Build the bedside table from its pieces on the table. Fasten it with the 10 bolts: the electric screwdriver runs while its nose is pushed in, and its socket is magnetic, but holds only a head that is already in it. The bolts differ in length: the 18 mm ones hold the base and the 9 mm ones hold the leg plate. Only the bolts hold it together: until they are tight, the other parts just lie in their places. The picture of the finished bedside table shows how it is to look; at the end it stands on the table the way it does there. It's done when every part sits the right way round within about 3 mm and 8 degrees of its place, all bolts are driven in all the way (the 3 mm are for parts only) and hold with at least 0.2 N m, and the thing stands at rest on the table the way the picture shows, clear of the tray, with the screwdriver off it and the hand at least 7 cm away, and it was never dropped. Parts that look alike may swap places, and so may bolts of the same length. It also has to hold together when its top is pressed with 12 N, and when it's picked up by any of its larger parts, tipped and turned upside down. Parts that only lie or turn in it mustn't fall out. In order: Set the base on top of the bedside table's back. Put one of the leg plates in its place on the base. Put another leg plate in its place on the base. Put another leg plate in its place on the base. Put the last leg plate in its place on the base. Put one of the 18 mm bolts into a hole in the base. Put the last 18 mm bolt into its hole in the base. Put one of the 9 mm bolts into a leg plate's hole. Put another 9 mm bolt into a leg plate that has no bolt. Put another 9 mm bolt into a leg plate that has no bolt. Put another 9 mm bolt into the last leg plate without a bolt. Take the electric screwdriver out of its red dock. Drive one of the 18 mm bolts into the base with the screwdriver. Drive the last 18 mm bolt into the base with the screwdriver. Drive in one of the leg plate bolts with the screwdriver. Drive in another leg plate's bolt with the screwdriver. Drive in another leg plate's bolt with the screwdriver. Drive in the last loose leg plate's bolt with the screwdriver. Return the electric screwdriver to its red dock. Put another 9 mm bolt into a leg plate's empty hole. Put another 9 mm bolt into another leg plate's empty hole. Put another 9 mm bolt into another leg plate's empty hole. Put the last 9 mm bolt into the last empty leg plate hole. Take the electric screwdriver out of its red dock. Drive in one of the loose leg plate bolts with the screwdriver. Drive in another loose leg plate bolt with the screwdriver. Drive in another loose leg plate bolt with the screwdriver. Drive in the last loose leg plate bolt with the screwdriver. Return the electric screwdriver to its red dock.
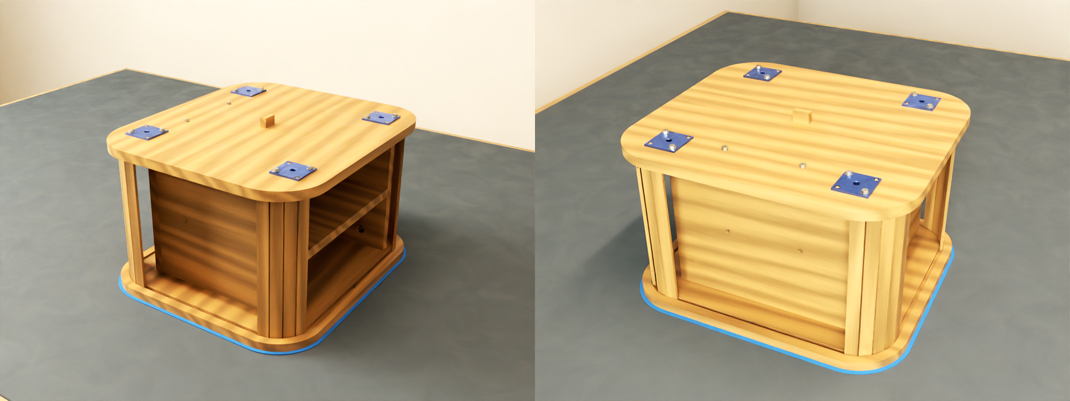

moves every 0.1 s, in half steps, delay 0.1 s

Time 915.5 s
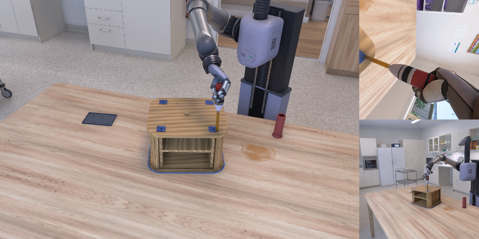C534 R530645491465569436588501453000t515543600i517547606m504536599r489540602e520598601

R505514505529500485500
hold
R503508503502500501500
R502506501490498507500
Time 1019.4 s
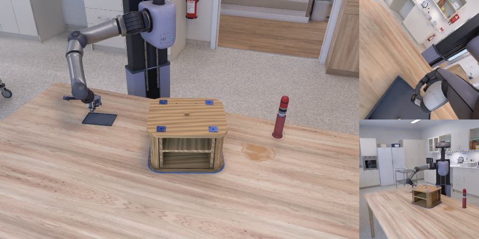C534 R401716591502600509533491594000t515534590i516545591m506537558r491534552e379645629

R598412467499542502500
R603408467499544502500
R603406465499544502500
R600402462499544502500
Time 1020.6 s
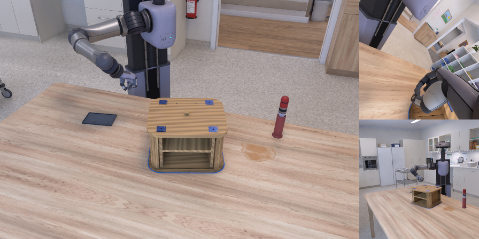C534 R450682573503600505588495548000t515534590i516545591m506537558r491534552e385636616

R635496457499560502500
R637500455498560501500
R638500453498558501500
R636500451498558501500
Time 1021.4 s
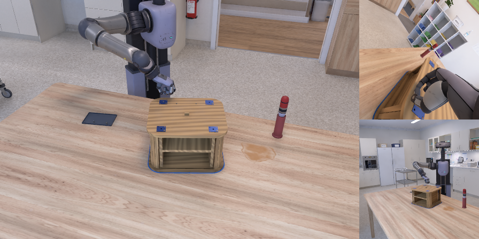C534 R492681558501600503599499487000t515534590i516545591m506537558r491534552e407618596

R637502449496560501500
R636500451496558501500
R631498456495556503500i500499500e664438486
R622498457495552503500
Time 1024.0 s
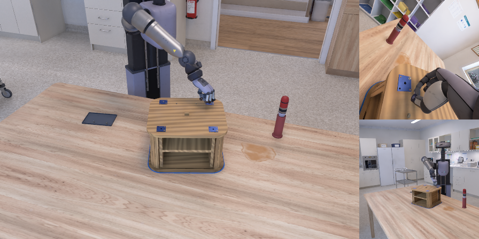C534 R529682547499600500578501438000t515534590i516545591m506537558r491534552e453602593

R521506529
R518508526
R510510515
R506510510
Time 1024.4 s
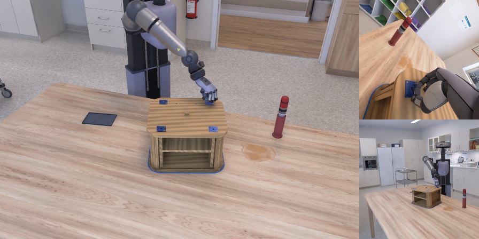C534 R532684550499600500578501438000t515534590i516545591m506537558r491534552e457600594

hold
hold
hold
hold
hold
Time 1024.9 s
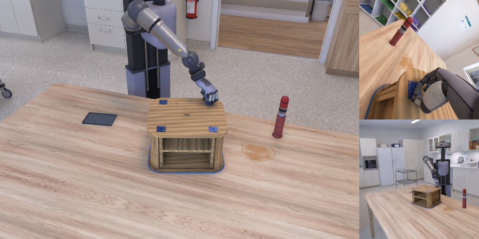C534 R532685551499600500578501438000t515534590i516545591m506537558r491534552e458600594

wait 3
Rt500501500i500500501
Rt500498500i500502500
Rt500497500i500503500
Rt500495500i499505500
Rt500494500i499506500m500500501r500500501
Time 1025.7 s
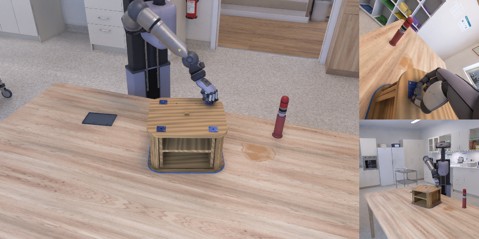C534 R532685551499600500578501438000t515532590i516547591m506537558r491534552e458600594

Ri499507500m500500502r500500502
hold
Ri499505501m499500502r500499502
Rm499500502
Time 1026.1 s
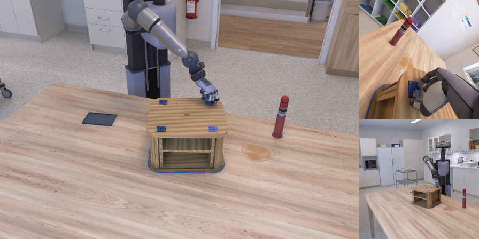C534 R532685551499600500578501438004t515527590i515551590m506537560r491534554e458600594

Ri499504502
Ri499504502
R502496499t500499500i499505502m500500501
R502492501i499506503
R498486499499500502500t500498500i499508502
R492484500495500509500i499504501
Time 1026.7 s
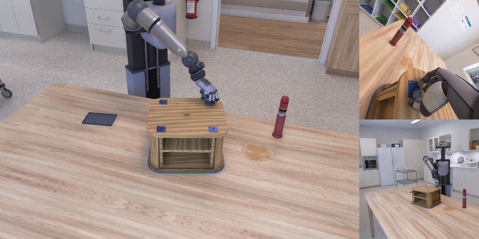C534 R532684551499600500578501438008t515526590i514557593m505537562r491533555e457600594

R482484499491500516500t500497501
R473486499487500523500i500498499
R471490498487500523500t500498500e510478515
R475494499488500520500
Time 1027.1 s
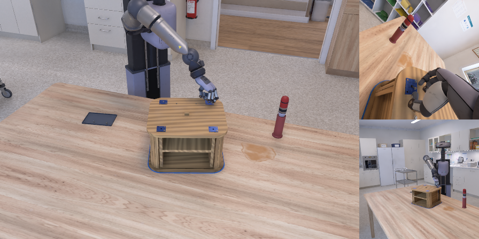C534 R528682550491599495578504438011t515523591i514558592m505537562r491533555e459596597

R483496501492500514500i500498500
hold
Ri500499500
hold
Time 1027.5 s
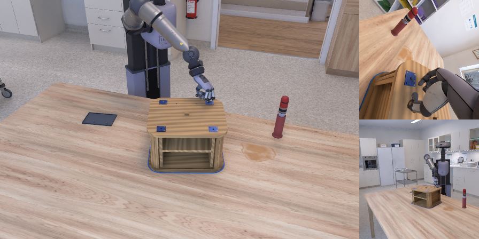C534 R525682550483598491578508438011t515523590i514556592m505537562r491533555e459595598

hold
hold
hold
hold
hold
hold
R499498502
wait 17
R501500502500498500500
R502502501500496500500
R504506501500492500500
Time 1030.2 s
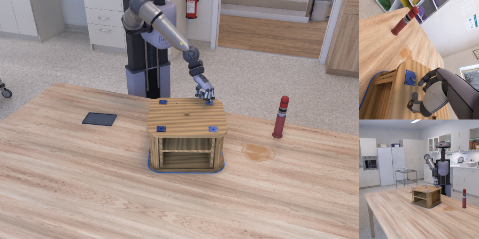C534 R525682550483598491578508438011t515523590i514556592m505537562r491533555e459595598

R504510499500490500500
R504510501500488500500
R502508501
R503504503500494500500
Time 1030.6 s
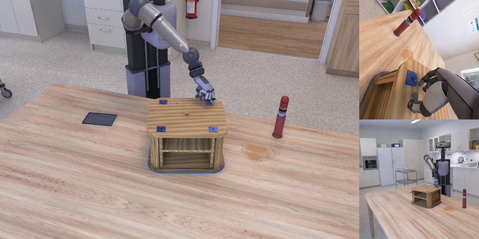C534 R526683549484598490581508442011t515523590i514556592m505537562r491533555e458597596

R505500505
R504500507
R504498509
R504498509
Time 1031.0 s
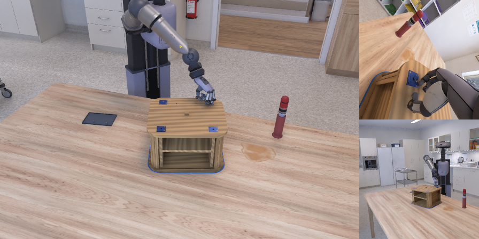C534 R526684550484598490582508444011t515523590i514556592m505537562r491533555e459597596

R504498509
R506498510
R506498510
hold
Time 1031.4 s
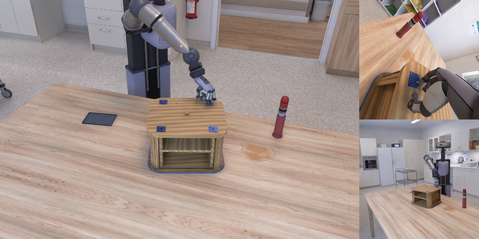C534 R527684551484598490582508444011t515523590i514556592m505537562r491533555e459596597

R504498507
R506498510
R506498510
R507498510
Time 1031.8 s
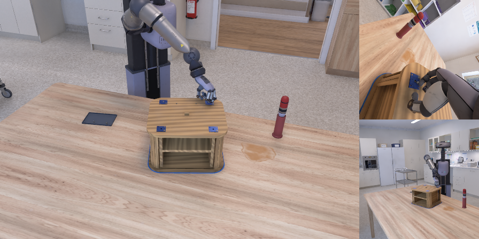C534 R527683552484598490582508443011t515523590i514556592m505537562r491533555e460596597

R507500510
R507502512
R507502512
R507504512
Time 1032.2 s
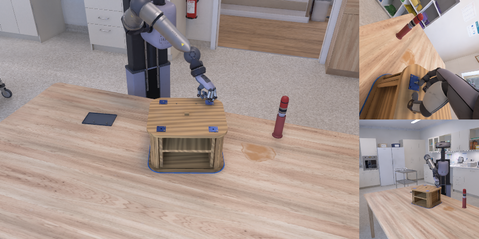C534 R528683553484598490582507443011t515523590i514555591m505537562r491533555e461595598

R506500508
R502494507
R501490504
R497490497
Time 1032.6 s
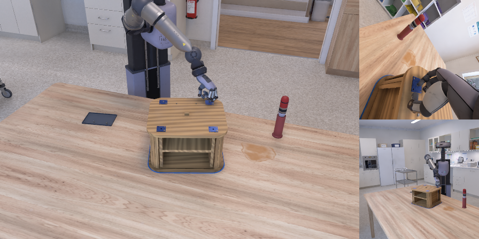C534 R529683554484598490582508444011t515523590i514556592m505537562r491533555e461595598

R491490489
R485490481
R482492476
R483494479
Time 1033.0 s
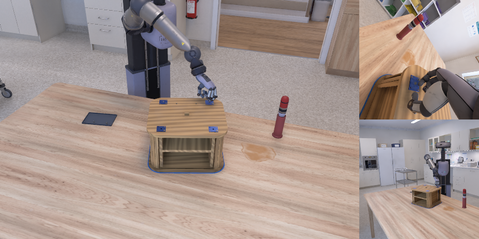C534 R527682552484598490582508444011t515523590i514556592m505537562r491533555e459595597

R487496486
R493496494
hold
hold
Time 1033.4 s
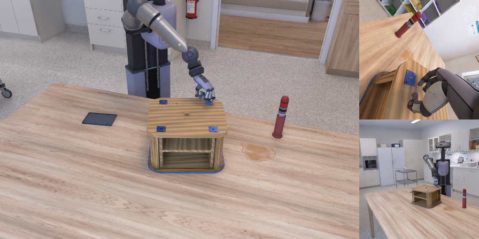C534 R525681549484598490582508444011t515523590i514556592m505537562r491533555e457596596

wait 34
Rt500501500i500499500
R501492502t500502500i501497499
R499480504t500506498i501494497m500500498r500501498
R499462502t501512495i502488494m500500497r500500497
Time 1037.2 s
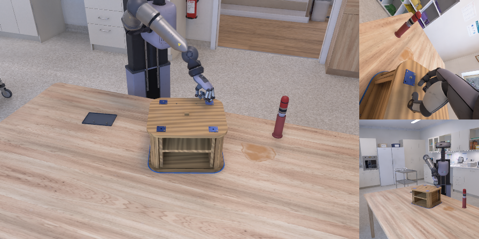C534 R525680549484598490582508444008t515525590i515553591m505537562r491534555e457596597

R501444502t502518491i503484491e476486504
R501440502t502516492i503486492m500500497r500500498
R503446503t502512494i502490495m500500497r500500498
R501464502t501510496i501491497r500500498
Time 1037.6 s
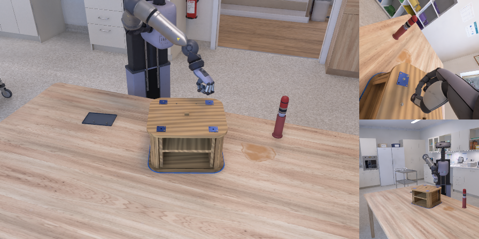C534 R525672549484598490582508444000t515535587i516545587m505537558r491534552e453594597

Rt499493504i498506505m500500504r500500504
R501490502
Ri498507503
hold
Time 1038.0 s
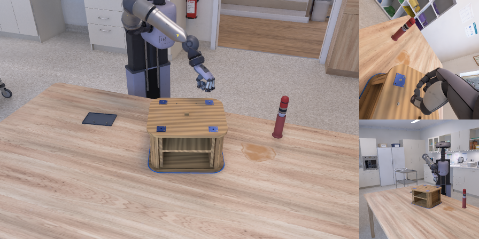C534 R525670549484598490582508444001t514530590i515550592m505537562r491534555e453593598

Ri500501500m500500501
Rt500499500
hold
B500501497
B499504490
B498509479
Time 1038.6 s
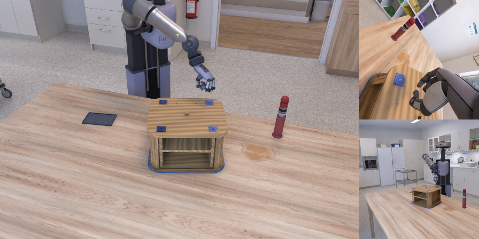C534 R525670549484598490582508443003t514528590i515551592m505537562r491534556e452593598

B498513468
B498517458
B497521449
B497524441
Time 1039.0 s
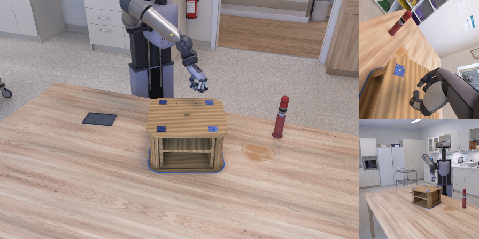C534 R514670548483598492576508435003t514528590i515551592m505537562r491534556e447593605

B497527434
B497529428
B496531423
B496532421
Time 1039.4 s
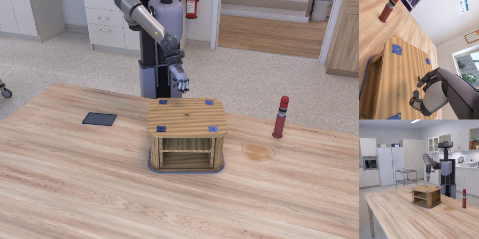C534 R494670548482598496561508421003t514528590i515551592m505537562r491534556e439593619

B496532420
B497532419
B497532421
B496531424
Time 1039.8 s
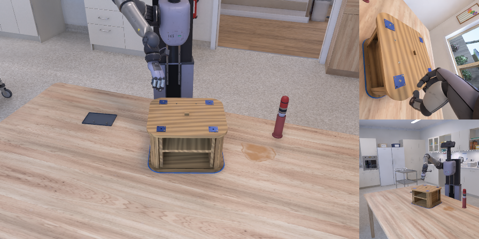C534 R468670556481598501538508408003t514528590i515551592m505537562r491534556e434593636

B496529428
B497526434
B497523441
B497520450
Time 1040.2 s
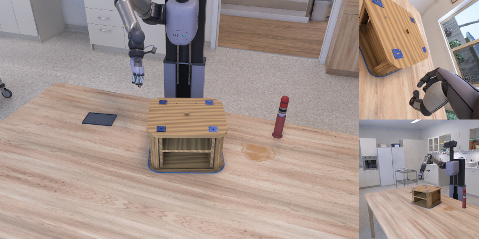C534 R452670564481598504521508402003t514528590i515551592m505537562r491534556e432593651

B497517459
B498513468
B499509479
B500504490
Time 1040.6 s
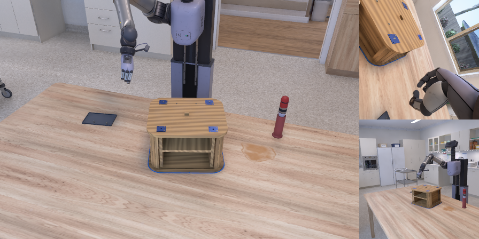C534 R443670571482598506509508401003t514528590i515551592m505537562r491534556e433593658

hold
hold
hold
hold
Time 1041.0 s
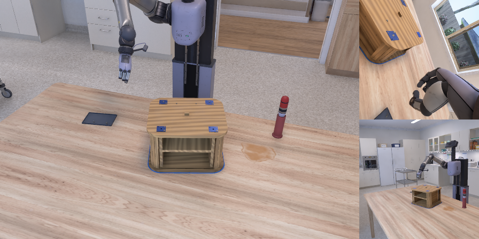C534 R441670571482598506508508401003t514528590i515551592m505537562r491534556e433593659

hold
hold
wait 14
R497498503498504499500
R486498506496512499500
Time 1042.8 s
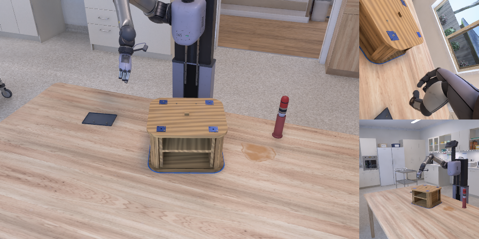C534 R442670571482598506508508401003t514528590i515551592m505537562r491534556e433593659

R461498514492526500500
R434498521488542499500
R407498528484558498500
R388498531480572497500e528466512
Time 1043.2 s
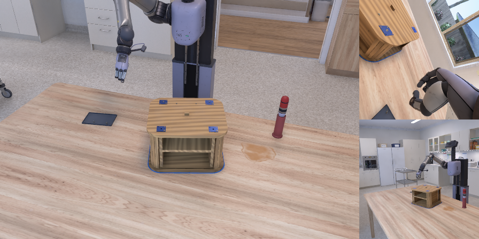C534 R435670573484599505493503400003t514528590i515551592m505537562r491534556e435589661

R379502532478578496500
R377510532478578496500
R394536529480568497500e533502472
R419572523484552498500
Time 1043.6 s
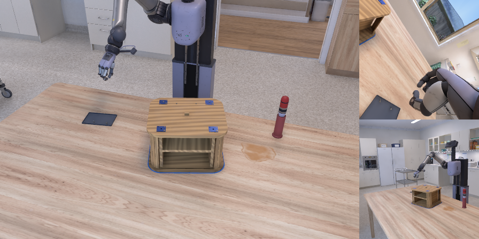C534 R416671578487599500454494411003t514528590i515551592m505537562r491534556e440586660

R442606515488538499500e514552442
R456626510492530500500
R462632510492528500500
R461634512492526500500
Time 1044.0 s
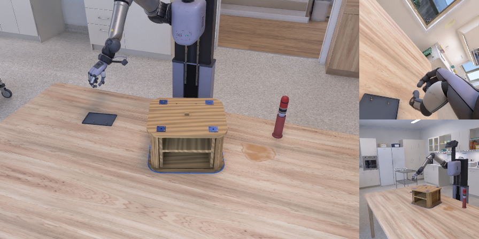C534 R406687580488599496436489424003t514528590i515551592m505537562r491534556e440596651

R463632513492526500500
R464632511492526500500
R466628511492524500500
R467622514492522500500
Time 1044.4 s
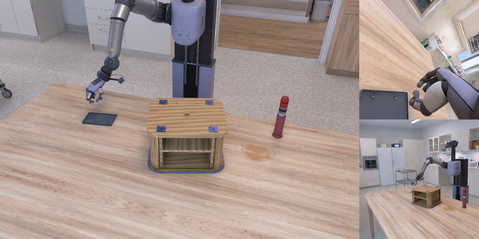C534 R399711582488599494425487436003t514528590i515551592m505537562r491534556e434613646

R473600515494520500500
R480576511494514500500
R488546507496510501500
hold
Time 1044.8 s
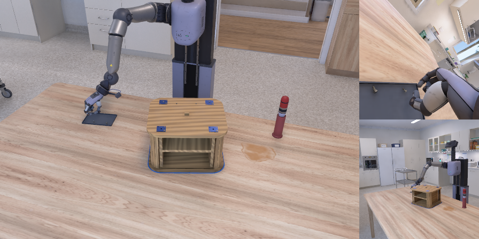C534 R395724583487599492420485443003t514528590i515551592m505537562r491534556e432625645

hold
hold
R502498501500500500500
hold
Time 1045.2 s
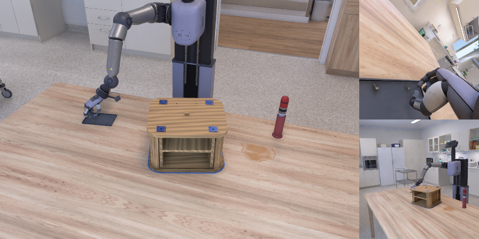C534 R394726583487599492419485444003t514528590i515551592m505537562r491534556e432627645

hold
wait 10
R502500501500502500500
R504506493503506497500
R508510486504510495500
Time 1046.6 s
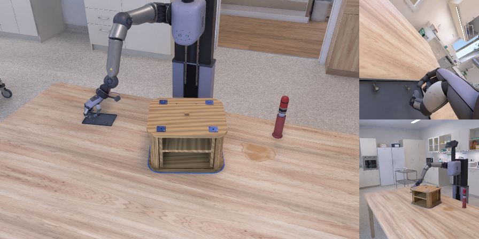C534 R394727583487599492418485445003t514528590i515551592m505537562r491534556e432627644

R511516482504512493500
R513518485504512493500
R509516490
R505512495
